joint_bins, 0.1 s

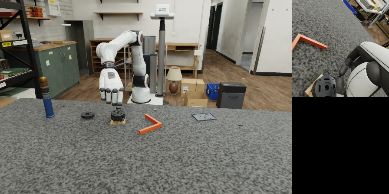R joints 11 13 88 8 60 -64, 684 -34 92, -2 -4 -100, 90 43 -4, 0, tips 25 52 154, 26 81 156, 9 64 89, -14 61 79, -31 59 72. Torso joints 233. Base. Camera 1521 212 487, -92 -11 -36, -12 99 1

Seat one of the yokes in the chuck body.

131 133 123 133 139 106 0 128 128 128 128 128 128 128 128 128 128 128 128 128 128 128 128 128 128 128
